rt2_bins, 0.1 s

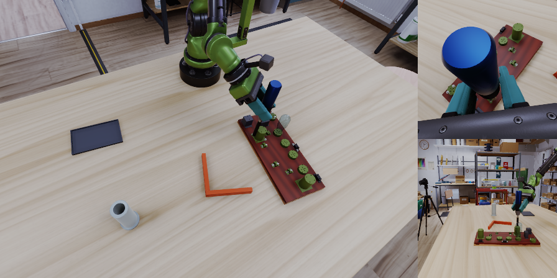R 381 -11 156, 61 45 -65, 59 -80 0, 36. Camera 622 -380 588, -45 34 -83, 52 85 7

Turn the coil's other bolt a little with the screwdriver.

0 128 128 128 128 128 128 253
